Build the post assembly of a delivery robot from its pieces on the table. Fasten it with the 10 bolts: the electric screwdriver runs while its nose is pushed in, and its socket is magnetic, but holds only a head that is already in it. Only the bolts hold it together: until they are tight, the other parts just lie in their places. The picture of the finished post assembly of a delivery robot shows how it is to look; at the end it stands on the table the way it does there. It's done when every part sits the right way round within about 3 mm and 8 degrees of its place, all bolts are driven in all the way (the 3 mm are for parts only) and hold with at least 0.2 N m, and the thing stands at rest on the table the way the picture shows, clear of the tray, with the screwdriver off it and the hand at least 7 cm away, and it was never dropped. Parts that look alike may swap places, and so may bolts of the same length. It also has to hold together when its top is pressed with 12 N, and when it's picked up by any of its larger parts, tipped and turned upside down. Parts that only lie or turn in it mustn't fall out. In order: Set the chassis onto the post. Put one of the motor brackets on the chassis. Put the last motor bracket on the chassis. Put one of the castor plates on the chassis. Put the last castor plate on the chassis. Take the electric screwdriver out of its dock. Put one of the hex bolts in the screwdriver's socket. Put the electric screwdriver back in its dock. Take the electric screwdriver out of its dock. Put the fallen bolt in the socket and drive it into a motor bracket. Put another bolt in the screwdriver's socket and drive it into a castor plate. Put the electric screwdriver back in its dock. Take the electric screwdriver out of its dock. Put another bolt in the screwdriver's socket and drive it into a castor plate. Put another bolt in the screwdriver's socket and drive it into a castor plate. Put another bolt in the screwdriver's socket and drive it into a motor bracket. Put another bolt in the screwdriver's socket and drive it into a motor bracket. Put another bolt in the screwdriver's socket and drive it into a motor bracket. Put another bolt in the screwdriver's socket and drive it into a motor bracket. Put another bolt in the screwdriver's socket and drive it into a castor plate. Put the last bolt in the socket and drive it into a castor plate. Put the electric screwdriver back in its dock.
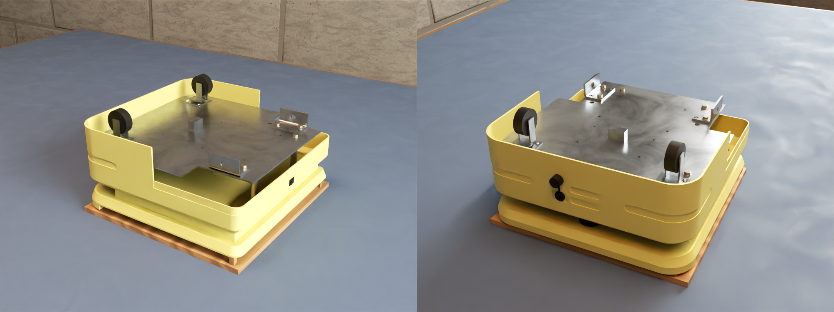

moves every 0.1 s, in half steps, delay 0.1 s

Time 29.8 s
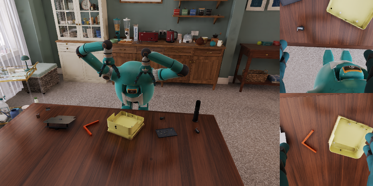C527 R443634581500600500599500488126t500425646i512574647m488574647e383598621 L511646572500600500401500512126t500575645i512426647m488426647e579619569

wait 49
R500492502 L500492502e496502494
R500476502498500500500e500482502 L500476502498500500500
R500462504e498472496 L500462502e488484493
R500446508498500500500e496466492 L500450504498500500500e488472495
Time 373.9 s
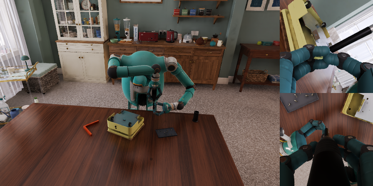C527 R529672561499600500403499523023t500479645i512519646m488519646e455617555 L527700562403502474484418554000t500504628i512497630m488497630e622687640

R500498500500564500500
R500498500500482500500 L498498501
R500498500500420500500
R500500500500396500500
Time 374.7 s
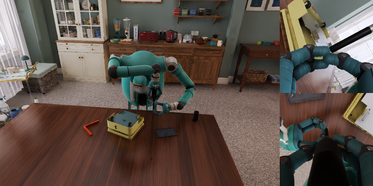C527 R529672561498600500402498479022t500479645i512519646m488519646e455618555 L527700562403502474484417554000t500504628i512497630m488497630e622687640

R498500501499436498500
R500498500500516500500
R500498500500580500500 L501498502
R500498500500604500500
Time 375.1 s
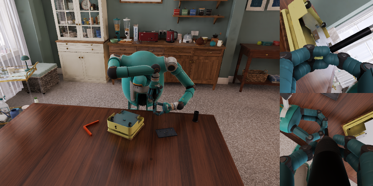C527 R529672561499600499417499445022t500479645i512519646m488519646e455618555 L527700562403502474484418554000t500504628i512497630m488497630e622687640

R500500500500588500500
R499500498499546503500 L500500500
Lt500496498
R500498500 Li500503498
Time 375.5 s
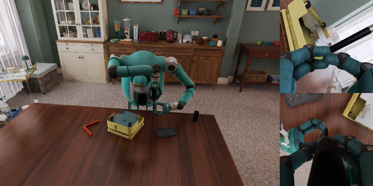C527 R529672561499600500400499501022t500479645i512519646m488519646e455617555 L527700562403502474484417554000t500504628i512497630m488497630e622687640

Lm500503499
Lt500498499i500502499m500502500
Lt500499499i500501499m500501499
L500502500t500500499m500501499
L500506500t500501500i500500499
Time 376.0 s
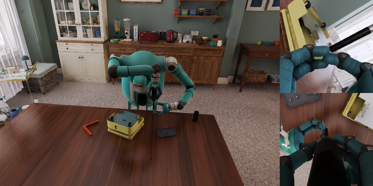C527 R529672561498600500400498501022t500479645i512519646m488519646e455617555 L527700562403502474484418554000t500504629i512497631m488496630e622687640

L500510500t500499500
R500498500500500500500 L500514500i500501499
L501516502t500498499
Lt500499499
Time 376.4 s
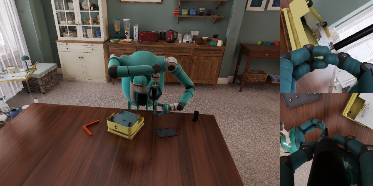C527 R529672561498600500400498501022t500479645i512519646m488519646e455617555 L527702562403502474484418554000t500504629i512497630m488496630e621688640

L500504500
hold
hold
hold
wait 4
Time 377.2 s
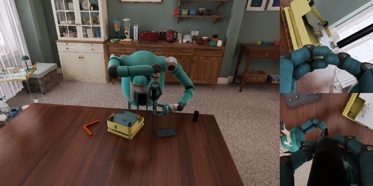C527 R529672561498600500400498501022t500479645i512519646m488519646e455617555 L527703562403502474484418554000t500504629i512497630m488496630e621689641

hold
Rm500474487
hold
hold
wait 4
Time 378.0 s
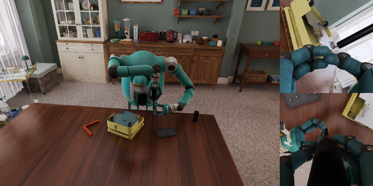C527 R529672561498600500400498501022t500479645i512519646m488519646e455617555 L527703562403502474484418554000t500504629i512497630m488496630e621689641

hold
L505500502t500500499i500499500m500501500
L516502506t500503500i500497500m500497500
L519504511506506499500t500506500i500494500m500494500
L515506517517514498500t500506501i500493501m500494500
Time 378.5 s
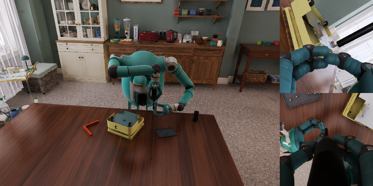C527 R529672561498600500400498501022t500479645i512519646m488519646e455617555 L529703562403502474484418554000t500505629i512496630m488496630e621688642

L488506517530524497500i500495501
L452508516541532493500
L434510516547536486500t500501500
L439512516548534479500
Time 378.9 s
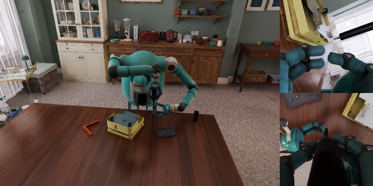C527 R529672561498600500400498501022t500479645i512519646m488519646e455617555 L526705566401508492490408538004t500511630i512490631m488490630e626685631

L450512515546528471500
L460510513543524466500
L471506509541520460500
L483504506537514453500
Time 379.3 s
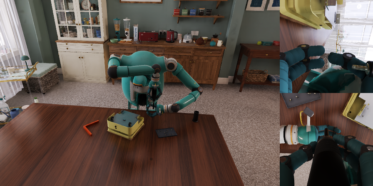C527 R529672561498600500400498501022t500479645i512519646m488519646e455617555 L514708570405525520476403508004t500511629i512490631m488490630e626679605

L493500499535508448500
R504496503501500497500i500475489 L500496491532502447500
Rt500528486i500473488m500471486 L507494481527496445500
Rt500526487i500471488 L514494473522492440500
